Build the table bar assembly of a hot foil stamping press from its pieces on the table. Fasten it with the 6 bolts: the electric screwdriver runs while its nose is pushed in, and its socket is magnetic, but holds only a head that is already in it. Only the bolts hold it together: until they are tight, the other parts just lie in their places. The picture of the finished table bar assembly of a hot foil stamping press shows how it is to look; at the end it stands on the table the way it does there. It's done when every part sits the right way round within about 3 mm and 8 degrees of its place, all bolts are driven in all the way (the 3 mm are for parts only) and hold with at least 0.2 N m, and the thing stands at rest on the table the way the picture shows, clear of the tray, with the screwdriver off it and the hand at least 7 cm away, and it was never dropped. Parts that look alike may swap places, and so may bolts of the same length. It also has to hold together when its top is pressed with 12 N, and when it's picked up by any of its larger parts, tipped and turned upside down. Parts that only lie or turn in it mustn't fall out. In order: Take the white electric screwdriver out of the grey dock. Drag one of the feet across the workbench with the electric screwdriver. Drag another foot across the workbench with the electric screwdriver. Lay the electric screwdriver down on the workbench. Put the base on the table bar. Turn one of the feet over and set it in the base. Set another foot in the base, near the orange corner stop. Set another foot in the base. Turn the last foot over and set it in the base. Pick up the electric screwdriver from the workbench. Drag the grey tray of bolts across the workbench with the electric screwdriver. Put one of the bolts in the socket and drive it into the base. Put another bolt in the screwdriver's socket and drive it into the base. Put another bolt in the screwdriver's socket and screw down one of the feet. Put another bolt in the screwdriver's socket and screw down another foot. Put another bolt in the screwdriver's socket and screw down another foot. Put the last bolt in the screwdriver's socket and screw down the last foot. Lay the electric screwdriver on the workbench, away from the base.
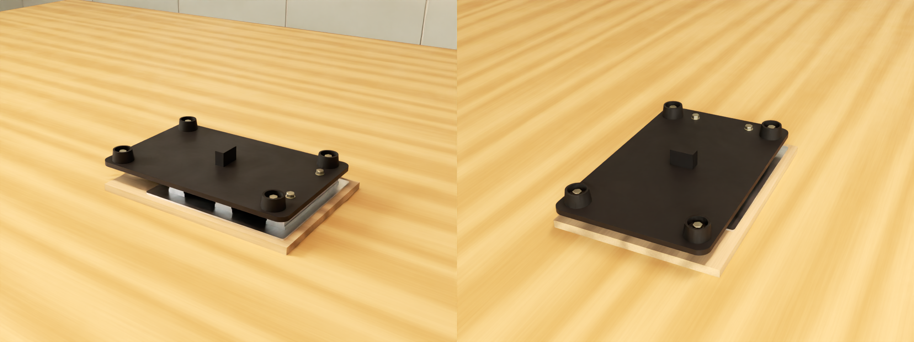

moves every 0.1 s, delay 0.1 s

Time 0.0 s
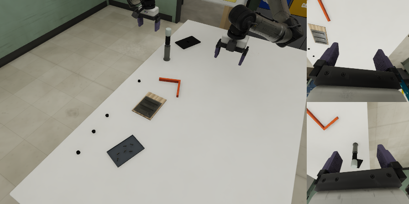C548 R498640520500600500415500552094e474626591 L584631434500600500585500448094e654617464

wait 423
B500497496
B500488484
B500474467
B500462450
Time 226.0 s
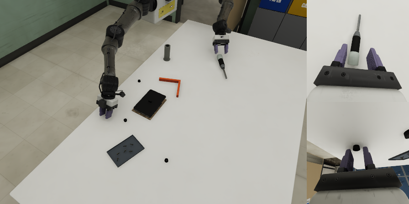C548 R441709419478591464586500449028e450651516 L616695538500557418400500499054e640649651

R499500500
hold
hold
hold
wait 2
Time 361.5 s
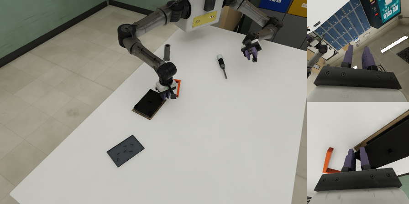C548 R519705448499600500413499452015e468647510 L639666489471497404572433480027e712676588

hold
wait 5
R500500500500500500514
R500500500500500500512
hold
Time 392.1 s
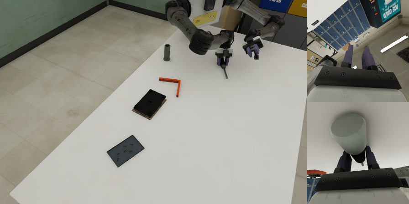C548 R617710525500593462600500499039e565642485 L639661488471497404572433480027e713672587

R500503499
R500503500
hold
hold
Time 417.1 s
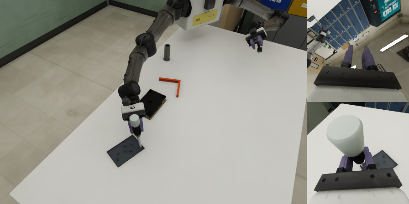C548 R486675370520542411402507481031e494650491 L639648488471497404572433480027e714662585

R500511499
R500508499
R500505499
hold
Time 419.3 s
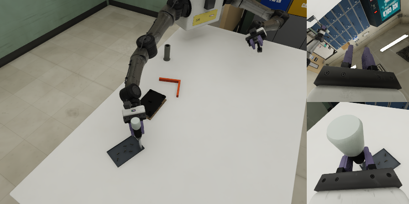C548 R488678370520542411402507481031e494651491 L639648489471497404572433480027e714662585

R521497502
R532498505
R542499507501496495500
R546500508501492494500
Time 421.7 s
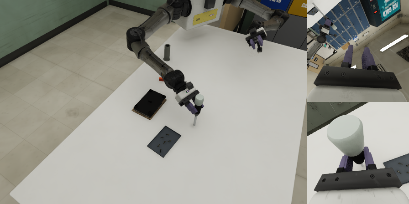C548 R555678402559542431422507438031e480646499 L639648488471497404572433480027e714661585

hold
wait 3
R499499499
R497499498
R495500496
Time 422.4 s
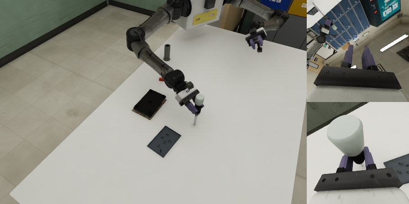C548 R555678401559542431422506438031e480646499 L639648488471497404572433480027e714661585

R492500495
R492500495
R495500496
R499501498
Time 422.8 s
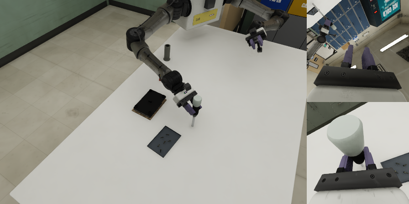C548 R552678399559542431422507438031e480646499 L639648488471497404572433480027e714661585

hold
hold
hold
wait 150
R499497500
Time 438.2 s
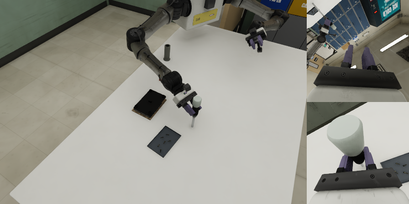C548 R552678399559542431422507438031e480646499 L639648488471497404572433480027e714661585

R499493500
R497486498
R493481495500502500500
R483485489500506499500
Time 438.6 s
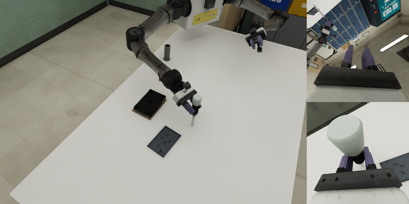C548 R551674399558542430421507439031e480645500 L639648488471497404572433480027e714661585

R473493483500510499500
R467499479500511500500e500496500
R467500478500512500500 L500500500
R471500479500511500500
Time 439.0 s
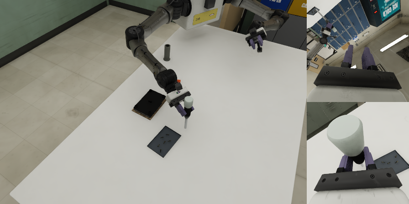C548 R538672391546542422413507452031e480644500 L639648489471497404572433480027e714661586

R475501482500510500500
R484502488499507500500
R494505495
R499505499
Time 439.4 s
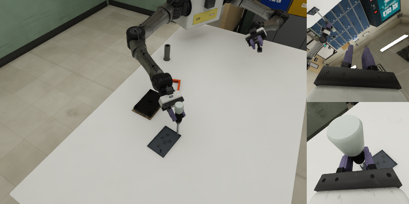C548 R531674386538541417408507461031e481644499 L639648488471497404572433480027e714661586

hold
hold
hold
hold
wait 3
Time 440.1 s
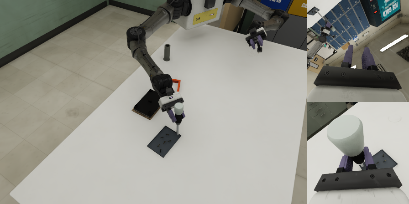C548 R531674386538541418408507461031e481645499 L639648488471497404572433480027e714661586

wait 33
R500501499
R500504499
R501507499
R501508500
R501507500500500500500
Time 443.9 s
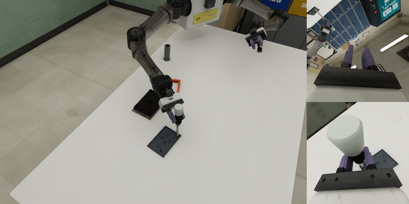C548 R531677385538542418408507461031e482646498 L639648488471497404572433480027e714661586

R500504500
R499502499
hold
hold
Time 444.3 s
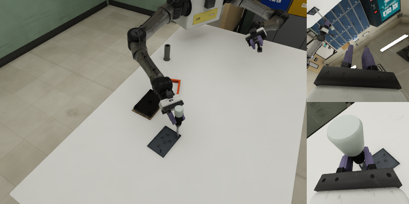C548 R531678385538541417408507461031e482646498 L639648488471497404572433480027e714661586

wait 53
R501500500
R503499500
R508498502
R514499504
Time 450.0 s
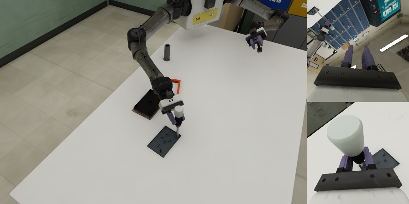C548 R531678385538542418408507461031e482646498 L639648488471497404572433480027e714661586

R520499507500500500500
R528499511
R536499515502497496500
R541499517502493494500
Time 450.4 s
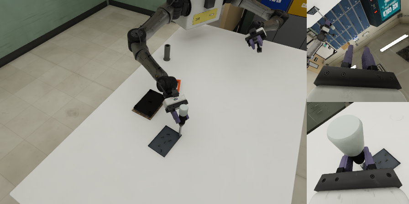C548 R538678388535543417408501462031e483648498 L638648488471497404572434480027e714661586

R540499516501489496500
R536499514500484498500
R536499516501482497500
R534499520501482497500
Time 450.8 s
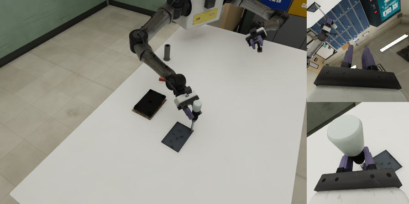C548 R554678394551543426416505445031e485646496 L639648488471497404572433480027e714661586

R532499525501483498500e501499499
R529499527501485498500
R526498528501488498500
R523498528501492498500
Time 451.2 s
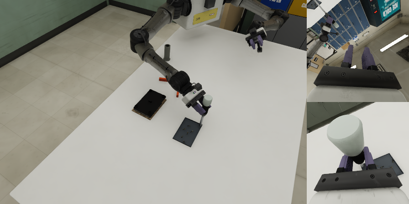C548 R567678405568543441433505426031e485647496 L639648488471497404572433480027e714661586

R522498528501494498500
R521499527501494498500
R521499527501495498500
R521500528502496499500e498495501
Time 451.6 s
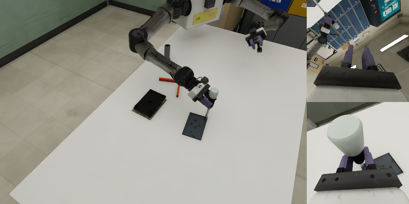C548 R576678416573542446439505421031e483646497 L639648488471497404572433480027e714661586

R521499528502496499500
R520499528502496498500
R519499527502496498500
R518500527502496498500
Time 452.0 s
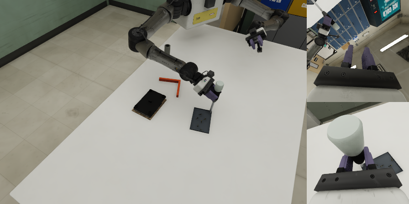C548 R583678426575543450443505418031e483645497 L639648488471497404572433480027e714661586

R517500527501496498500
R516501528501497498500
R515501524502497498500
R512501518
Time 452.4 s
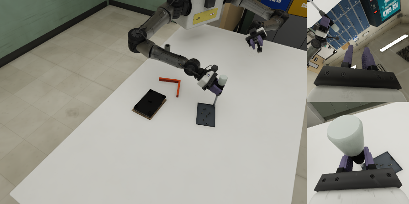C548 R590678437578542454447504415031e483647498 L639648488471497404572433480027e714661586

R508500510
R505500505502499498500
hold
hold
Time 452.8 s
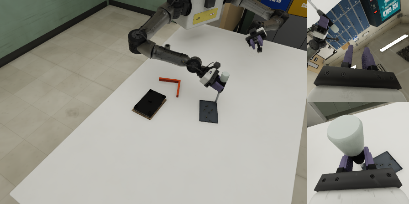C548 R592678440578542455448504415031e483648498 L639648488471497404572433480027e714661586

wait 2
R501500501
R499500499
R496499496
R495495494
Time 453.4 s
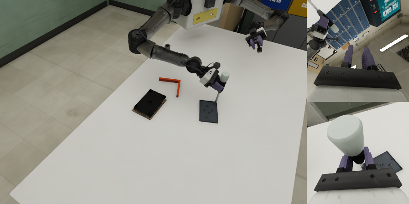C548 R591678439579542455449505414031e483647498 L639648488471497404572433480027e714661586

R494491492
R496488494
R498490497
R499494499
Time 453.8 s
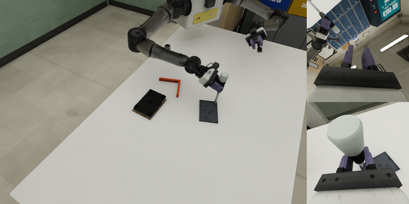C548 R590674437579542456449507415031e482645498 L639648488471497404572433480027e714661586

hold
R500499499
hold
hold
hold
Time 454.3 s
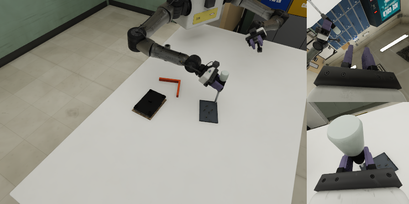C548 R589674437579542455448507415031e482645498 L639648488471497404572433480027e714661586

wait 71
R499497500
R499494500
R499489500
R500483499e500491499
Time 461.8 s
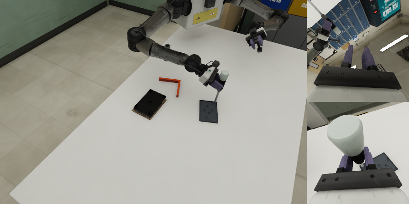C548 R589672437579542456448507415031e482644498 L639648488471497404572433480027e714661586

R500478498500500500500
R500476498
R499480500
R500487500
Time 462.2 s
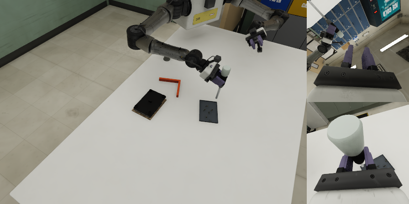C548 R589663437579542456448507415031e481641498 L639648488471497404572433480027e714661586

R500492500
hold
hold
hold
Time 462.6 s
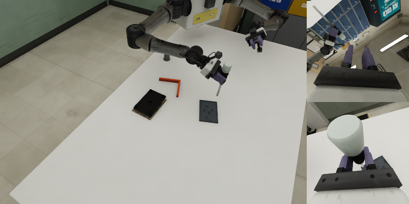C548 R589661437579542456448507415031e481640498 L639648488471497404572433480027e714661586

hold
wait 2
B501501495
B504503487
B508504477
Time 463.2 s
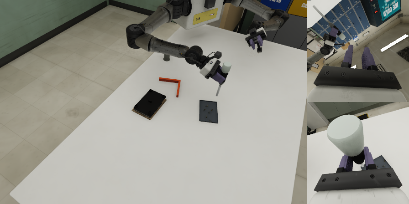C548 R587661437578542454447507416031e480640500 L638648487470497405572433479027e714661583

B511506468
B513508459
B516510451
B519512444
